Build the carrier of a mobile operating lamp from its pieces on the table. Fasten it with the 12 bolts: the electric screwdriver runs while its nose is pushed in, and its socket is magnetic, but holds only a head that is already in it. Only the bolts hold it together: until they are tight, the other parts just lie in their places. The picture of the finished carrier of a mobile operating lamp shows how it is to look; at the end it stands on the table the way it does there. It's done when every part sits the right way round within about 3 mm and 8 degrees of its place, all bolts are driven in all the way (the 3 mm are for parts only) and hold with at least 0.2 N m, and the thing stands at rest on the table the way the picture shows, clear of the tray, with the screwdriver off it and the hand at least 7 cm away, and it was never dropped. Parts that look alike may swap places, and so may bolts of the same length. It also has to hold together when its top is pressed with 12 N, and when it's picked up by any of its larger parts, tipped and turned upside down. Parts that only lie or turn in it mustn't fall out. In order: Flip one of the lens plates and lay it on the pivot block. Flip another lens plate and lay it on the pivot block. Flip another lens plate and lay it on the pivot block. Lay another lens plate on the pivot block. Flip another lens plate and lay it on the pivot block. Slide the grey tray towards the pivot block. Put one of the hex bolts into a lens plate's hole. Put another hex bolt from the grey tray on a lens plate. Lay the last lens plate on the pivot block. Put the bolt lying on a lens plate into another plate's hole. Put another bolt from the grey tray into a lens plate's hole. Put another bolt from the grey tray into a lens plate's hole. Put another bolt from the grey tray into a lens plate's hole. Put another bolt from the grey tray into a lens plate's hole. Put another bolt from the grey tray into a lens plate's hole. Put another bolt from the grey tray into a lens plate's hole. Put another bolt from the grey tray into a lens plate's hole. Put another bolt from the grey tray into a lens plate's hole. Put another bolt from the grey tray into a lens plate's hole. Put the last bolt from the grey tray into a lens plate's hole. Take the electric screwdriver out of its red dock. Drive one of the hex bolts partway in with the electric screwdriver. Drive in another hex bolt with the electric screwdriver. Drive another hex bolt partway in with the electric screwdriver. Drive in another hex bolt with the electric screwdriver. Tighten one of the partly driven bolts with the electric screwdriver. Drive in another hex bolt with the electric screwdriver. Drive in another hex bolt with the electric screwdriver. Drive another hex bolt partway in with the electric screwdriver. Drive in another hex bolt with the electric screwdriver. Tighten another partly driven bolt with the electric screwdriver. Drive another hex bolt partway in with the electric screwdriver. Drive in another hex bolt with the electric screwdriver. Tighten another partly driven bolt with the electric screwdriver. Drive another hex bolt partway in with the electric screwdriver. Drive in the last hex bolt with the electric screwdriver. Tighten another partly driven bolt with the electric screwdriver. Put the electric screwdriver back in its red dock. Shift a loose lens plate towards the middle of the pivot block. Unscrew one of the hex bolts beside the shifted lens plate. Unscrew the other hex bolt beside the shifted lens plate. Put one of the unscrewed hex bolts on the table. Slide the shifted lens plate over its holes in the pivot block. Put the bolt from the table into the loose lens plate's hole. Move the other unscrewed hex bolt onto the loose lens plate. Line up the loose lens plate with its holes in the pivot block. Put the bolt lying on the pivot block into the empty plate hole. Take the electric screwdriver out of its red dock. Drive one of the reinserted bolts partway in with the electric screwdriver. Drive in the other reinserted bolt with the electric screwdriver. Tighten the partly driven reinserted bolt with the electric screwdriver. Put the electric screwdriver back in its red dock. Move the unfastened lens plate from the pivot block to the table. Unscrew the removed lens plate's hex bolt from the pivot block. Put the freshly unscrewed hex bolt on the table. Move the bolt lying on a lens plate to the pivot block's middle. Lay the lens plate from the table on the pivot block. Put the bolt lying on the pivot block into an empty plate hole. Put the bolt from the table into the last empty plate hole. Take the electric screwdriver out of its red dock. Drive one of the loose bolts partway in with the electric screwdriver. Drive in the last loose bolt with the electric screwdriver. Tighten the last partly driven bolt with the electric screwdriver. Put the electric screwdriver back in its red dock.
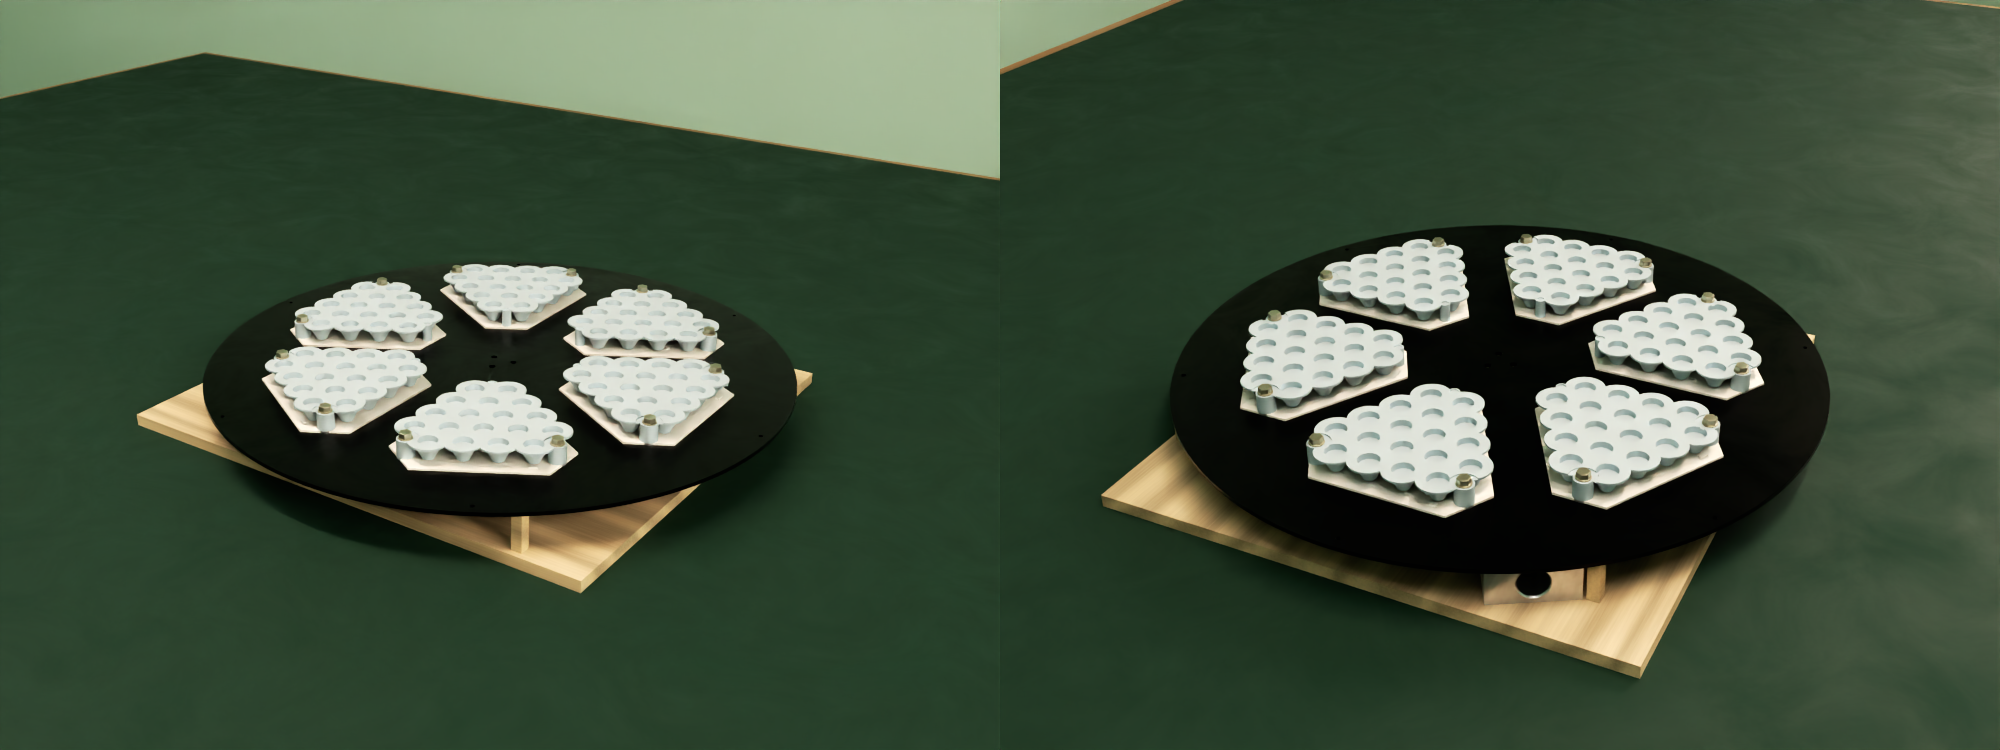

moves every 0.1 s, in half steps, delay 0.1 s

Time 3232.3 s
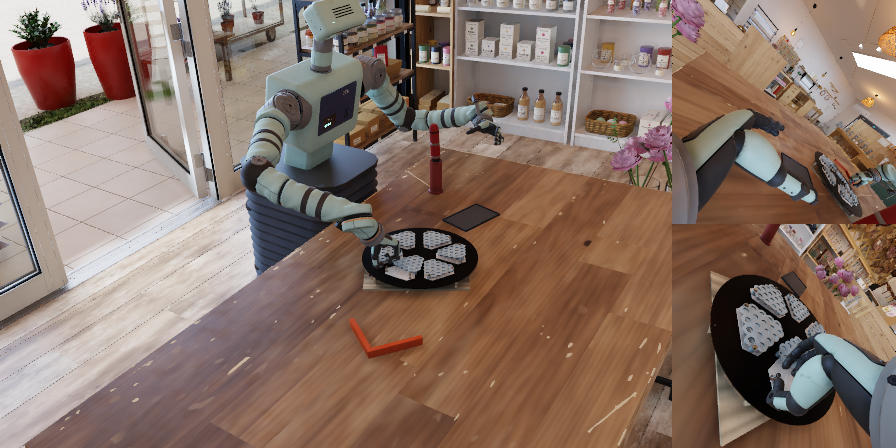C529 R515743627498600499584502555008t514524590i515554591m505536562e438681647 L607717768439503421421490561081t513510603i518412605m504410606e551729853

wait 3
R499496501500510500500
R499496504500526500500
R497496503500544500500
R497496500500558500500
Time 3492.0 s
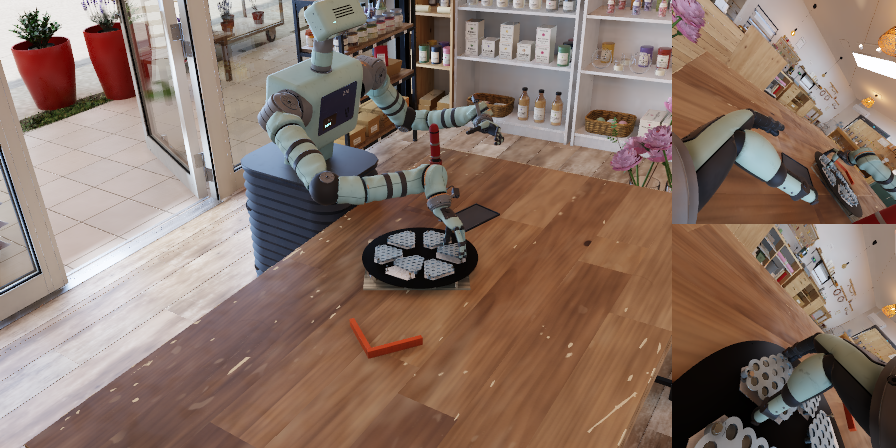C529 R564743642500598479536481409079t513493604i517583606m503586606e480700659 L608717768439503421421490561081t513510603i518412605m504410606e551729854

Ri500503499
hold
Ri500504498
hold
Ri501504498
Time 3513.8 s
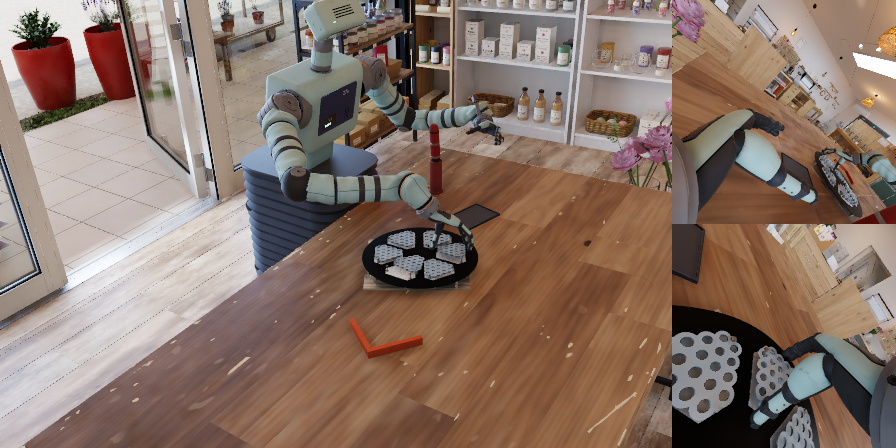C529 R560741644505599488598493484081t513490603i517585605m504589605e463692650 L608717768439503421421490561081t513510603i518412605m504410606e551729853

R497506500
R497504500
R497502500
hold
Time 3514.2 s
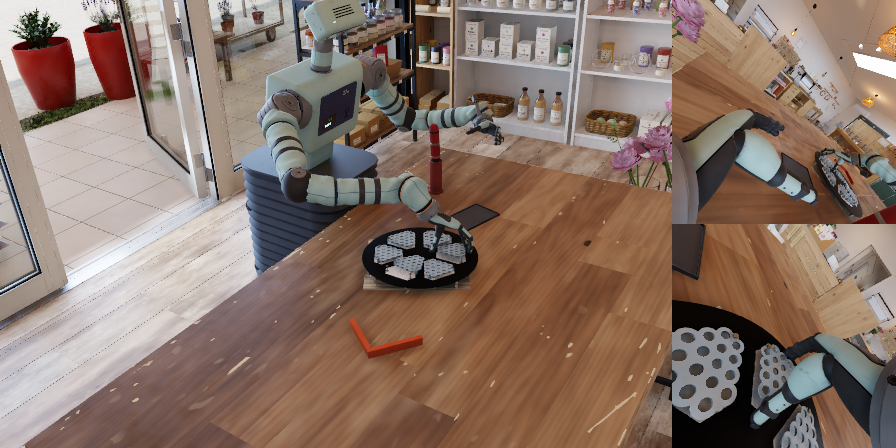C529 R560743643505599488598493484081t513490603i517586605m504589605e463693650 L608717768439503421421490561081t513510603i518412605m504410606e551729853

Ri501503499
R499498501i501504499
hold
Ri500502499
hold
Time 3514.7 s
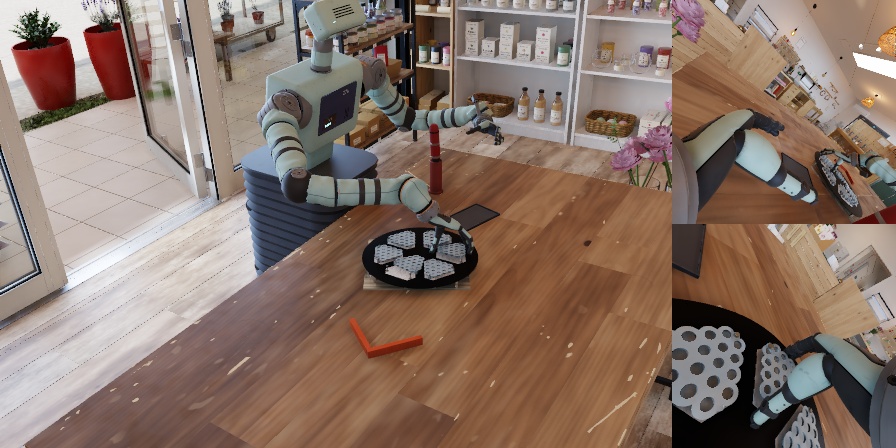C529 R560744643505599488598493484081t513490603i518589604m504589605e463693650 L608717768439503421421490561081t513510603i518412605m504410606e551729853

Ri500499500
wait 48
R499498501t500503501i500495501m500498500
Rt500508501i500488501m500493500
Rt500512501i500485501m500489500
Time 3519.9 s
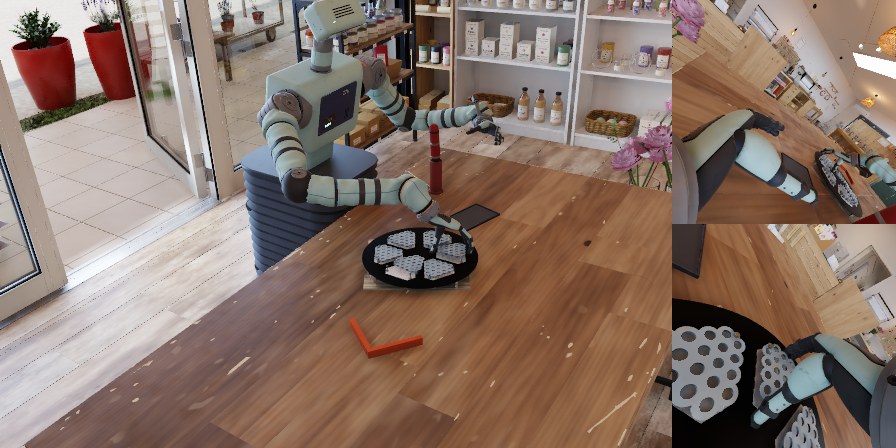C529 R560744644505599488598493484079t513493604i518583605m504586605e463693650 L608717768439503421421490561081t513510603i518412605m504410606e551729853

R499496501i500496501m500489500
Rt500498501i500501501m500488500
Rt500501501i500494501m500501500
Rt500504501i499488501m500499500
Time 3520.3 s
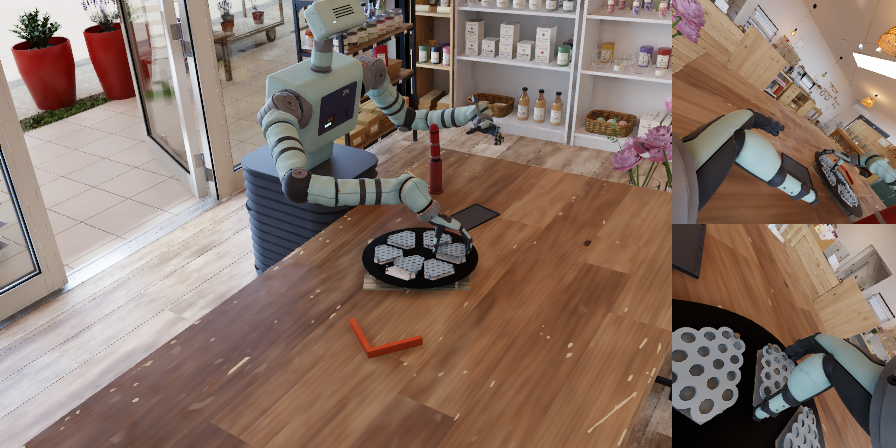C529 R560744644505599488598493484074t513494605i518582606m504579606e463693650 L608717768439503421421490561081t513510603i518412605m504410606e551729853

Rt500513502i499487500m500498499
Rt500512502
Rm500496500
hold
Rt500508501i500488501
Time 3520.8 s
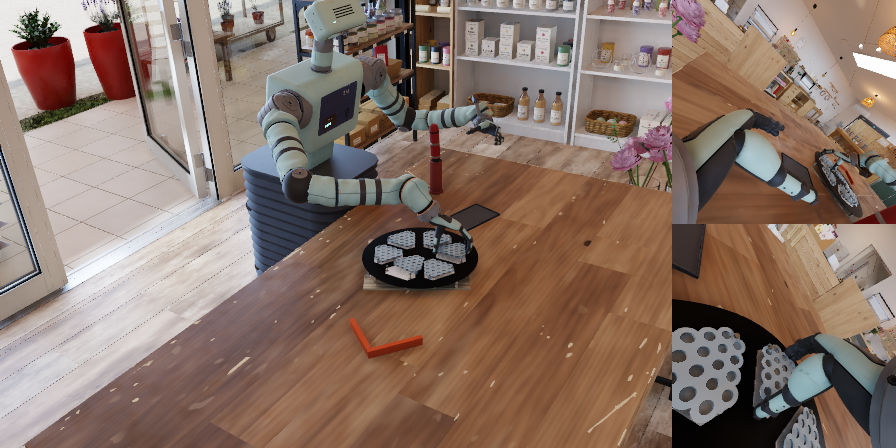C529 R560744644505599489598494484069t513498605i517580605m504579605e463693650 L608717768439503421421490561081t513510603i518412605m504410606e551729854

hold
hold
hold
hold
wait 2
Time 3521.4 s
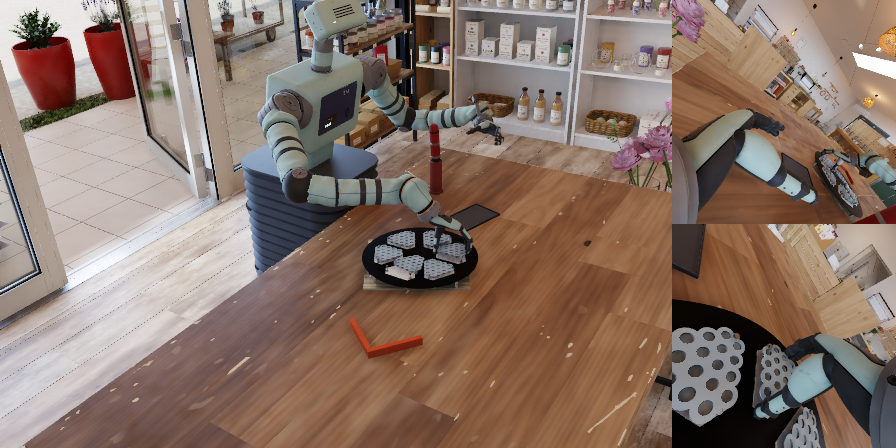C529 R560744644505599488598494484069t513498605i518580605m504579606e463693650 L608717768439503421421490561081t513510603i518412605m504410606e551729854

hold
hold
hold
hold
hold
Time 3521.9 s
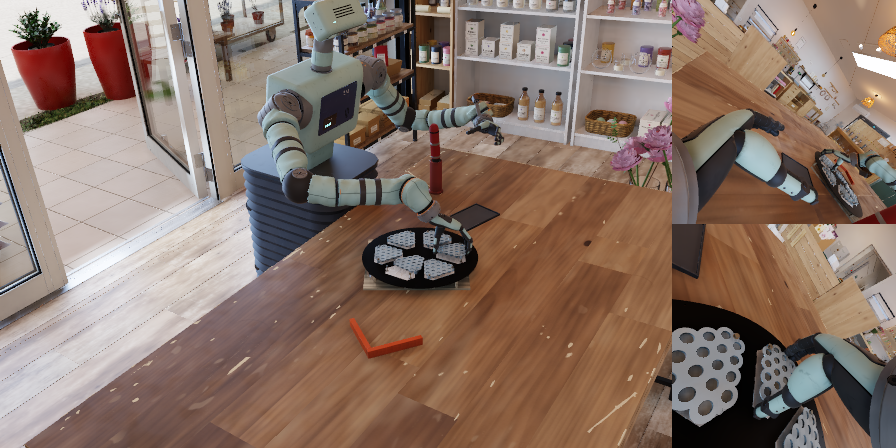C529 R560744644505599489598494484069t513498605i518580605m504579606e463693650 L608717768439503421421490561081t513510603i518412605m504410606e551729854

hold
hold
hold
Rt499508501
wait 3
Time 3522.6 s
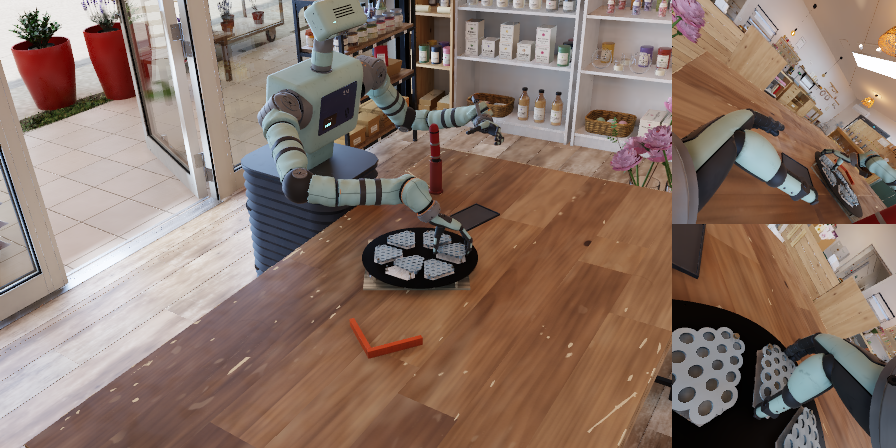C529 R560744644505599489598494484068t512498605i518579605m504578606e463693650 L608717768439503421421490561081t513510603i518412605m504410606e551729854

hold
R497496500500500500500
R497494500501500507500
R497492500501500513500
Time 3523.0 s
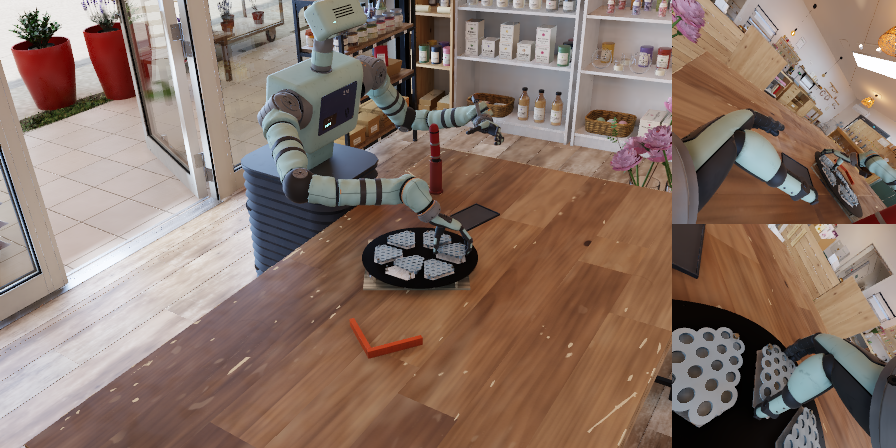C529 R560744644502599489599496484068t512498605i518579605m504578606e464692650 L608717768439503421421490561081t513510603i518412605m504410606e551729854

R497492500503500514500
R499492501503500514500
R499492501500502514500
R499492501501502513500m499499500
